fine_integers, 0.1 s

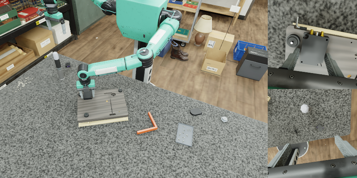R 462 -446 1125, 0 0 -100, 0 -100 0, 110. L 666 -103 832, 0 0 -100, -58 81 1, 64. Base. Camera 1358 484 1751, -67 -26 -69, -41 91 6
46176,-44616,112503,-31386,-10,50,11000,66604,-10302,83163,9649,-29881,-86,6383,0,0,0

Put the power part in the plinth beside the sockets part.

46178,-44630,112495,-31381,-11,51,11000,66633,-10220,84519,9644,-29872,-28,6883,-1,-22,-4
